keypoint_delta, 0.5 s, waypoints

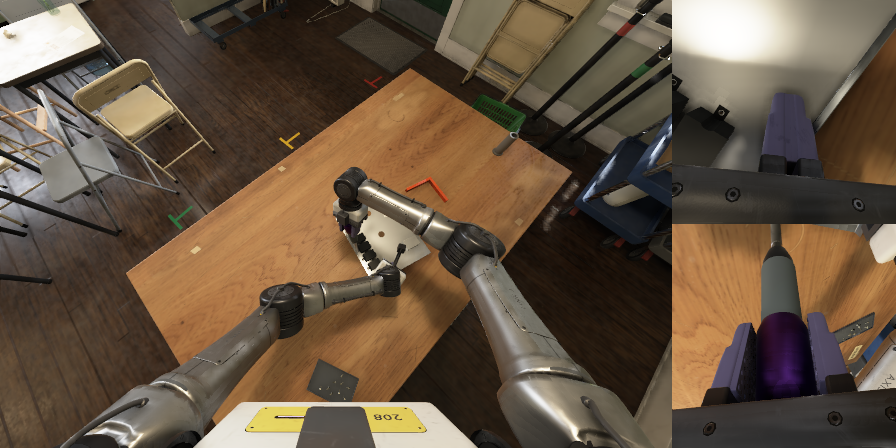R 46 687 252, 3 91 -40, 79 -27 -55, 36. L 211 855 155, 29 86 41, 81 0 -58, 0. Base. Head 0 69. Camera 883, 0 93 36, 100 0 0

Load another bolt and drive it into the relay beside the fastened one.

R497501501531490479474508518 L498511498505500498497500503
